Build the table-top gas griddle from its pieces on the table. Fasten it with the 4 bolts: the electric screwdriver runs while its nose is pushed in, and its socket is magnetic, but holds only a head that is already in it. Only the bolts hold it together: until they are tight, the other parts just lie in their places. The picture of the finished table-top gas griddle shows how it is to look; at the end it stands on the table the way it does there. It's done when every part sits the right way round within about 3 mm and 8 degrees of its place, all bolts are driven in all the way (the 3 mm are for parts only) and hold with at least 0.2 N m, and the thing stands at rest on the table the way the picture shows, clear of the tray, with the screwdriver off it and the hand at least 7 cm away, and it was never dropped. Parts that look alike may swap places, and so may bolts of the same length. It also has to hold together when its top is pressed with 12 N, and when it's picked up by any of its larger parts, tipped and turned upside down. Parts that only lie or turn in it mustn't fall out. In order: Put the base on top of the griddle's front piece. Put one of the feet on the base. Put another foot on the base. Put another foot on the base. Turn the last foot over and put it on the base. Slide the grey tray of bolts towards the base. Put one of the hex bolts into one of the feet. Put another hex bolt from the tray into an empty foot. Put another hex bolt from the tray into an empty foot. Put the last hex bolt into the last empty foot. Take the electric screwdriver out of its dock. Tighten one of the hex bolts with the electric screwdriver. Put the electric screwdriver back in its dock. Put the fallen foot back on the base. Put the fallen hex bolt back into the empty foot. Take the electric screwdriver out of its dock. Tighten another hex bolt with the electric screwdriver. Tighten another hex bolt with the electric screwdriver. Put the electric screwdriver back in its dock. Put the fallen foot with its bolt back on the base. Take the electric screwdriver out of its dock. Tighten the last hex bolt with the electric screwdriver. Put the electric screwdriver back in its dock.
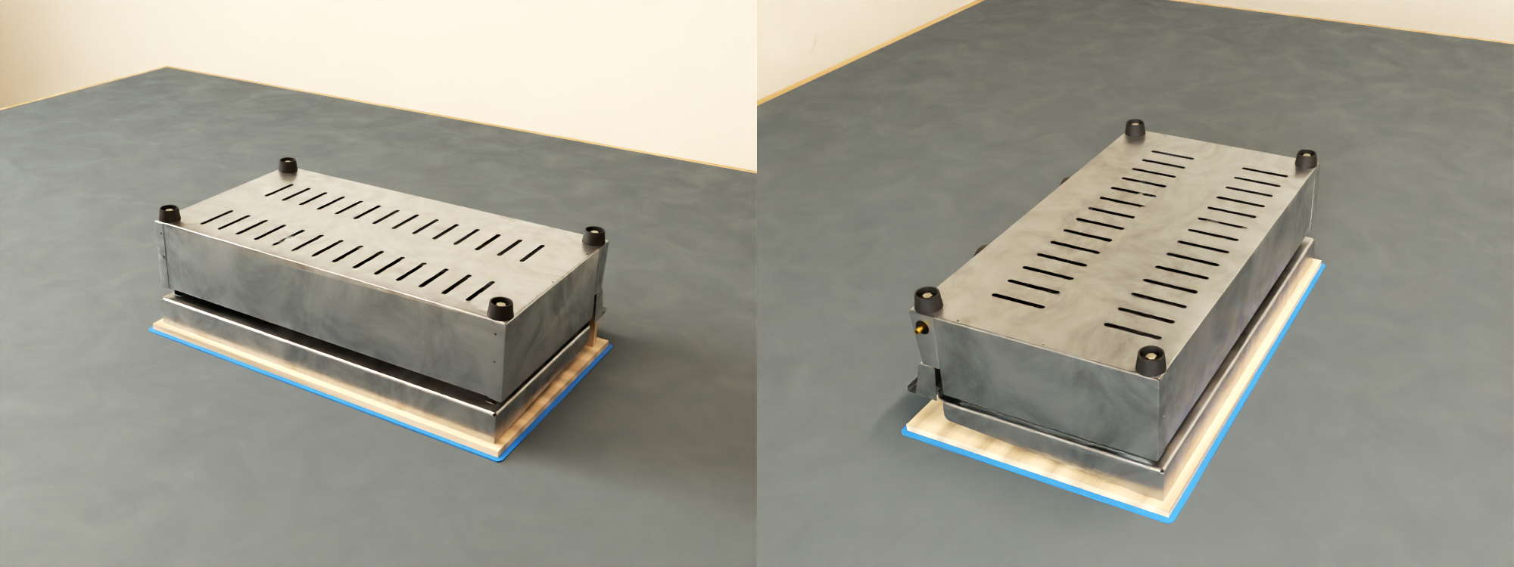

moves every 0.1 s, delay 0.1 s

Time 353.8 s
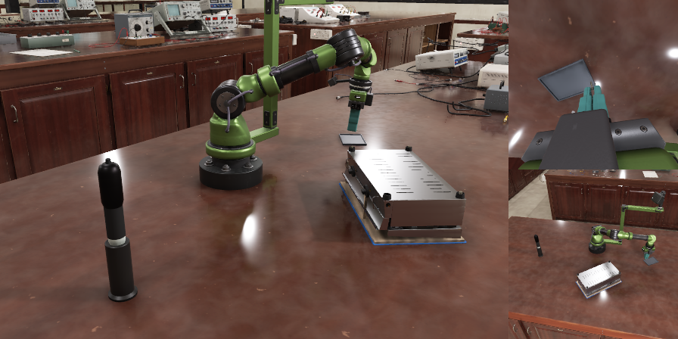C521 R578607619488599503478500402006e555535544

R495485448501492508500e488490460
R496486448501492509500
R496486448500491509500
R497486447500491508500e484491472
R497487447500492508500
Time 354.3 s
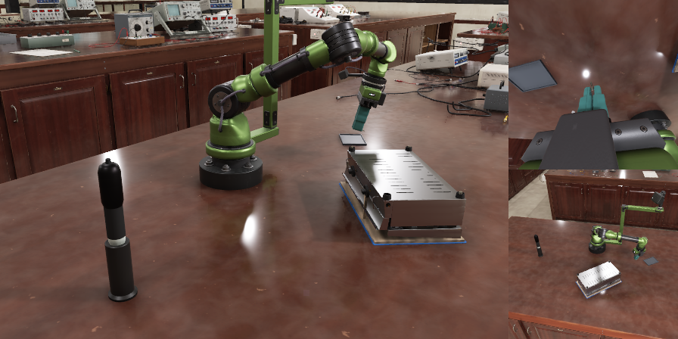C521 R576599591473596502494500400006e547529526

R497487446500492508500
R496487446499491508500
R496488445499491509500e484490485
R496490445499491509500
R497491445499492508500
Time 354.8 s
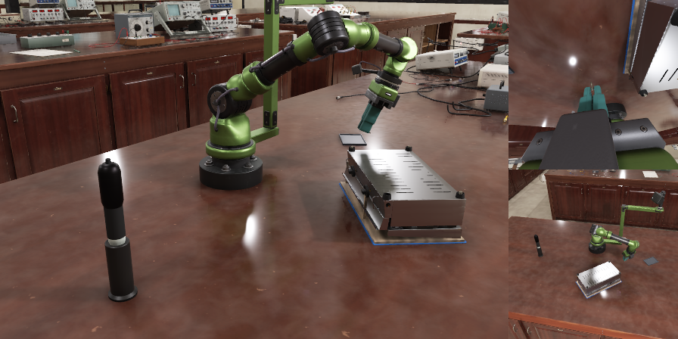C521 R574592563459591497509501400006e538524516

R497491445498492508500
R497492444498491508500e490492496
R496493445498491508500
R496494445497491508500
R497494444497491508500
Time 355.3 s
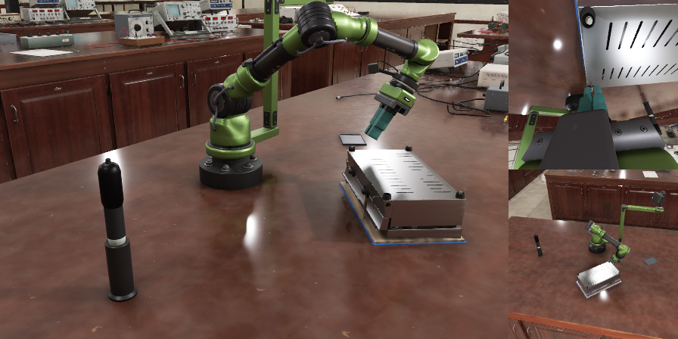C521 R572588534448585488524501403006e532519514

R498494444497491508500
R498495444497491508500e501500501
R498495444496491508500
R498496444496491508500
R497497444496491507500
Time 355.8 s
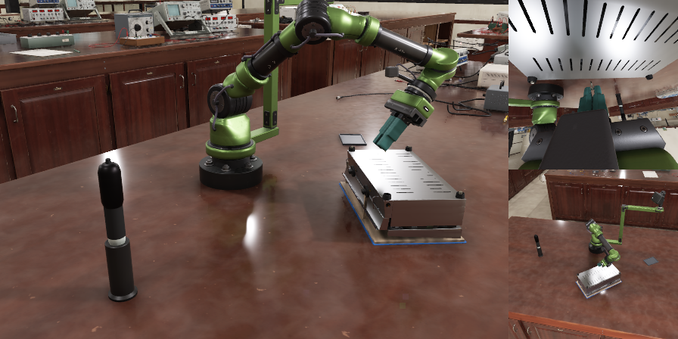C521 R571586504439575475539500408006e532519515

R497499443496491507500
R497499443496491507500e505511492
R498500445496491507500
R498501445495491507500
R499502446495491506500
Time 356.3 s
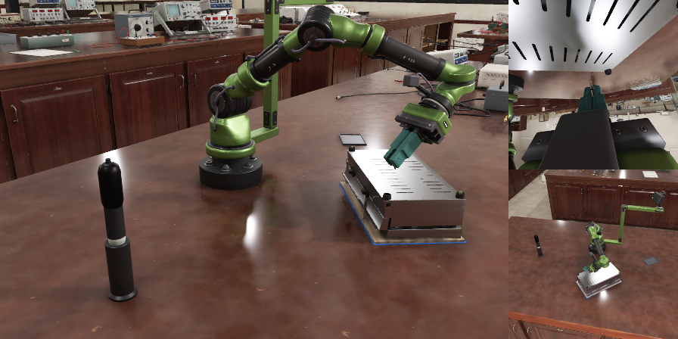C521 R569585474435565460553501415006e535524512

R499505455496493505500
R499509467497495504500
R500510481498497502500
R501507492
R501504498
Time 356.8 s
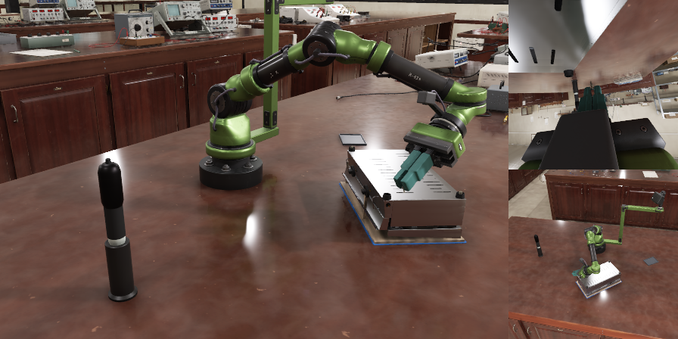C521 R569588456435558451560500420006e537530508

R500501500500499500500
hold
R500500500
hold
hold
hold
